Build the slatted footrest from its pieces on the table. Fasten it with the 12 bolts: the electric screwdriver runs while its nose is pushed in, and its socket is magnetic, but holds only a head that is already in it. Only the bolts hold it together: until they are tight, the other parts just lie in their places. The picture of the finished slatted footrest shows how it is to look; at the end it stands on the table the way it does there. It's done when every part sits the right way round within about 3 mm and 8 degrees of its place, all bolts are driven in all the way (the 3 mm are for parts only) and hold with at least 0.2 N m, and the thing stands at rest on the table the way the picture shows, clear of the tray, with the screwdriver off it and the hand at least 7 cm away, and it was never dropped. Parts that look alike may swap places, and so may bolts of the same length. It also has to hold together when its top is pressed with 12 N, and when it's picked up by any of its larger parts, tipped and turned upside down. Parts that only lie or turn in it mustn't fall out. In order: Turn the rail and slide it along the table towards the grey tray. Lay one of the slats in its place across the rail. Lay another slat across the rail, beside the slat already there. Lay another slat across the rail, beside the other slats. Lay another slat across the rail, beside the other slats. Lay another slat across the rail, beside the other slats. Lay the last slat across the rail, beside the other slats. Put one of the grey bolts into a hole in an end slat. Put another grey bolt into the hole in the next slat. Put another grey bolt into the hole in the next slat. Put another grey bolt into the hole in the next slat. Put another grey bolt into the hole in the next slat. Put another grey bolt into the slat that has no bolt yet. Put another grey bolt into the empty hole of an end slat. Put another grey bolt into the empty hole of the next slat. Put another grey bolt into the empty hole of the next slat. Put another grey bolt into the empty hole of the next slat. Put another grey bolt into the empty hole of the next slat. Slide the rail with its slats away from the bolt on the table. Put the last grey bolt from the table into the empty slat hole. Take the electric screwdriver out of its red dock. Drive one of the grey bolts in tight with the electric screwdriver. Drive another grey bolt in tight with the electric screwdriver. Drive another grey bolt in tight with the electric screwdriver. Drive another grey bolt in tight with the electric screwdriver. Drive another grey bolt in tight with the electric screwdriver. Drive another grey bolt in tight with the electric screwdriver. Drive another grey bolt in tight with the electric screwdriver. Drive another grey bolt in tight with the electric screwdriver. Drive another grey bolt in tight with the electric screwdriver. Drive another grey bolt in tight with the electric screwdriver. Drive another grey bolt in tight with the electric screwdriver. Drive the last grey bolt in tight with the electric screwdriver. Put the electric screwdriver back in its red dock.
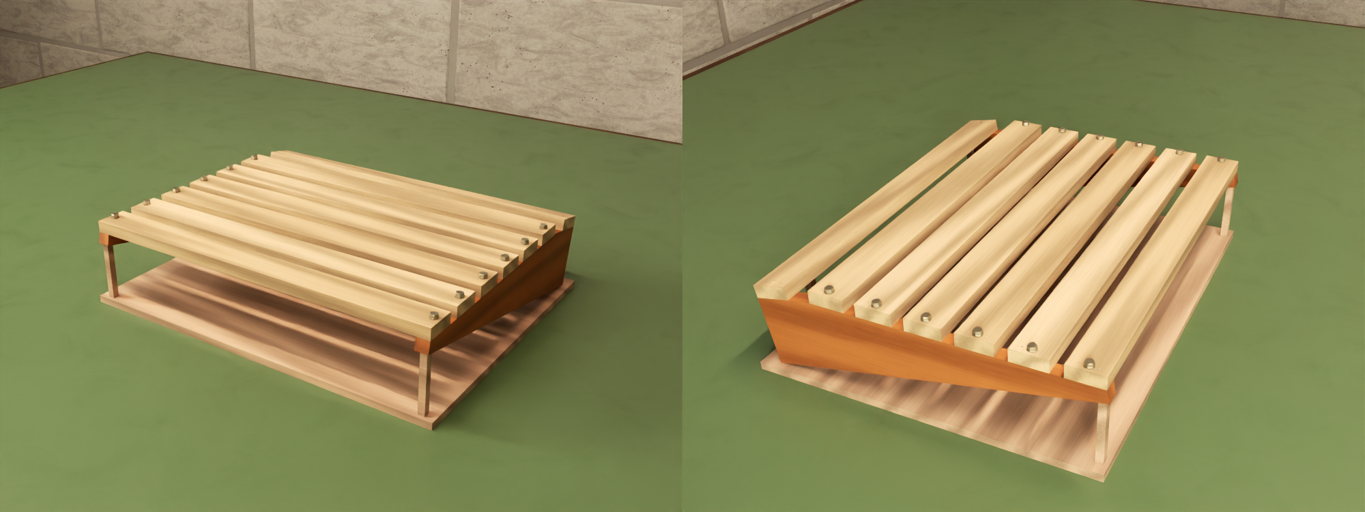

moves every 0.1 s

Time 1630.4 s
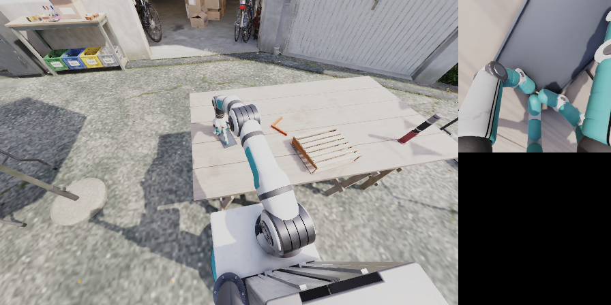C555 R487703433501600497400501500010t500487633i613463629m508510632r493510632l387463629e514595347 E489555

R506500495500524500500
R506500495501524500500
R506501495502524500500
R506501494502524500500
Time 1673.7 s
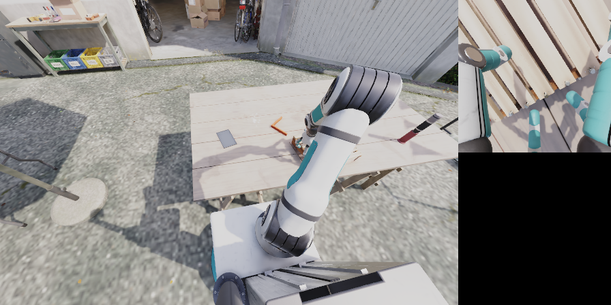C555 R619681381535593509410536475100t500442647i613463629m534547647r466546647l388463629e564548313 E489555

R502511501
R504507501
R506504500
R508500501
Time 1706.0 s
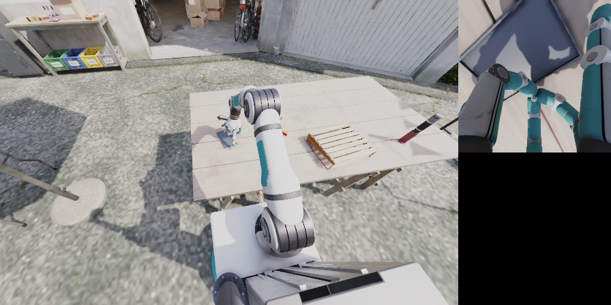C555 R506696423496600498593505538001t500492631i599468641m506506631r494507632l402468641e525577342 E489555

R499491499504499493500
hold
R501499500500500499500
Rm500499500
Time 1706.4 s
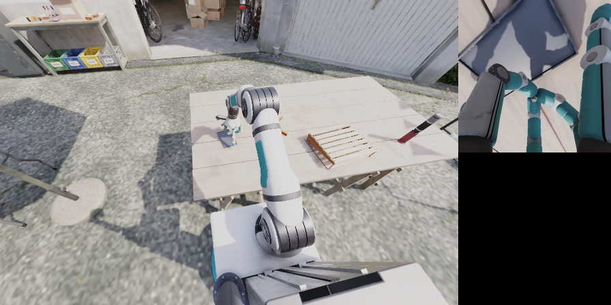C555 R506695423500600500592500538001t500492631i599468641m506506631r494507632l402468641e523575341 E489555

hold
hold
R501499499
Rr500499499
Rm501499500
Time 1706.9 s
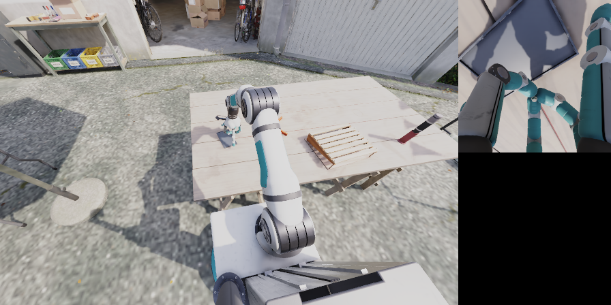C555 R506695423500600500592500538001t500492631i599468641m506506631r494507632l402468641e523575341 E489555

hold
hold
Rt500501500
hold
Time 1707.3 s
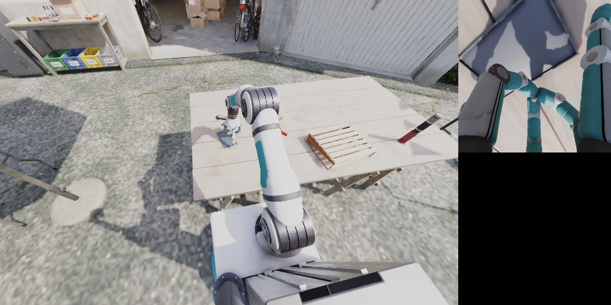C555 R506695423500600500592500538001t500492631i599468641m506505631r494507632l402468641e523575341 E489555

hold
hold
Rt500502499r500498499
hold
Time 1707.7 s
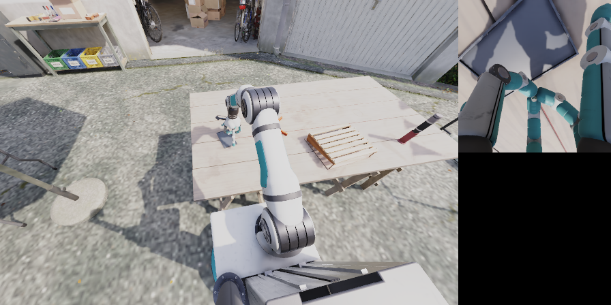C555 R506695423500600500592500538001t500492631i599468641m506505631r494507632l402468641e523575341 E489555

hold
Rm499499500
Rr501499499
Rm499499499
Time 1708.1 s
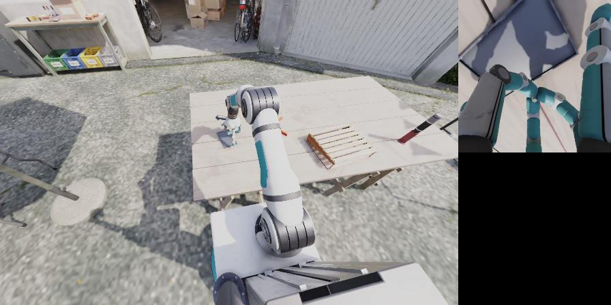C555 R506695423500600500592500538001t500493631i599468641m507505632r493506632l402468641e523575341 E489555

Rr502499499
hold
Rt500501500
hold
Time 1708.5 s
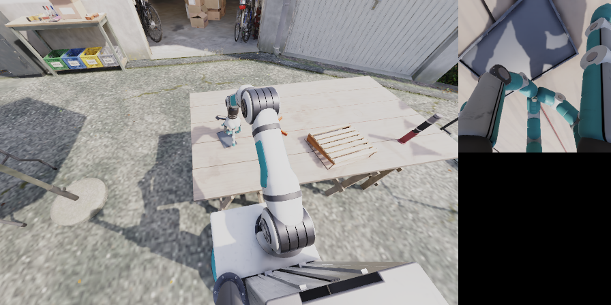C555 R506695423500600500592500538000t500492631i599468641m507505631r494506632l402468641e523575341 E489555

hold
Rm498499499r501498499
hold
hold
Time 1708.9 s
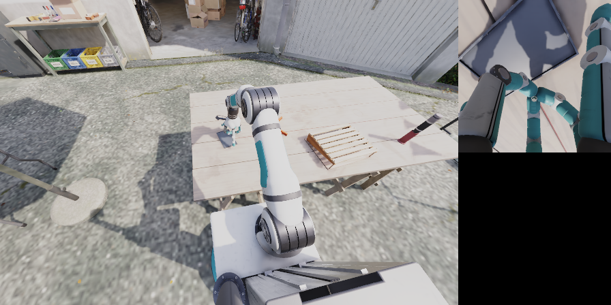C555 R506695423500600500592500538000t500492632i599468641m506505631r494506632l402468641e523575341 E489555

Rt500502499r502498498
hold
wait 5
E494498
E473490
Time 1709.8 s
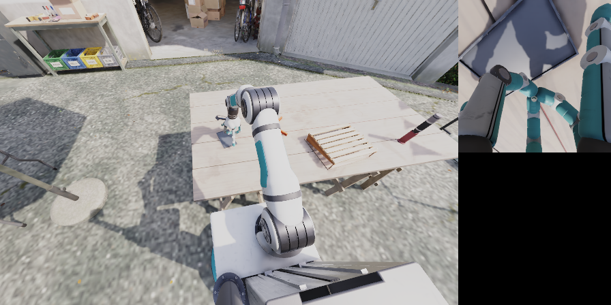C555 R505695423500600500592500538000t500493632i599468641m506505631r494506632l402468641e523575341 E489555

E442479
E410467
E390460
E389459
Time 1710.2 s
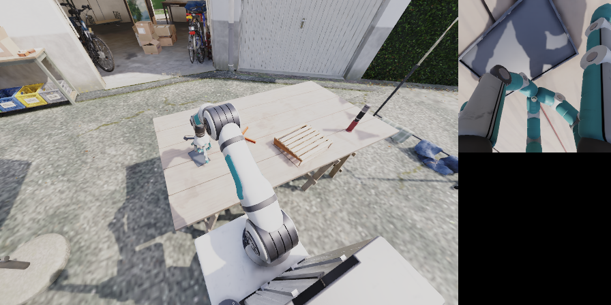C550 R457697418501600500580500560000t500493632i599468641m506505631r494506632l402468641e494577342 E475549

E408466
E441479
hold
hold
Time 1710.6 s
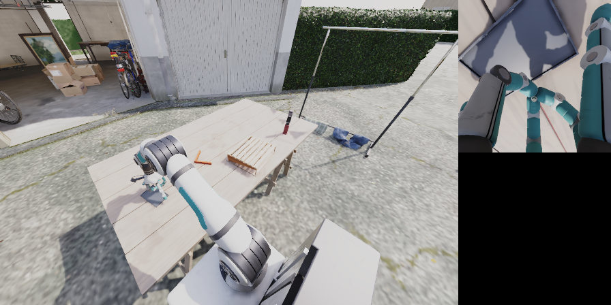C542 R389700388501600500552500585000t500493632i599468641m506505631r494506632l402468641e452580331 E453541

hold
hold
hold
Rr503499498
hold
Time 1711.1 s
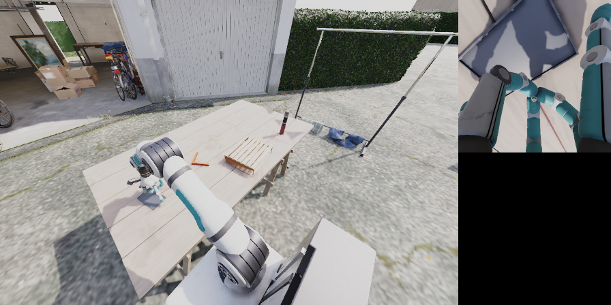C542 R387701386501600500551500586000t500493632i599468641m506505631r494506632l402468641e450580331 E452541

hold
R504497500m498500500r502498498
R507493501
R514485503t500502498
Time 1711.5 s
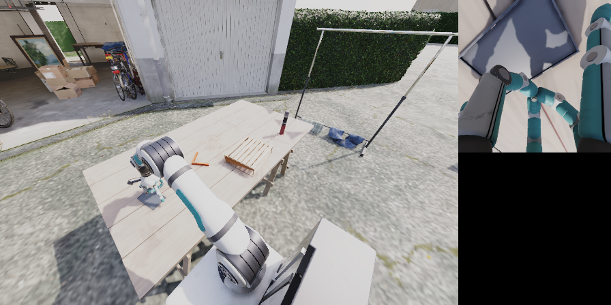C542 R388699386501600500551500586000t500493632i599468641m506505632r494507632l402468641e451579330 E452541

R522477505
R530470507500501500500
R535466508
R538466509499501500500t500501499
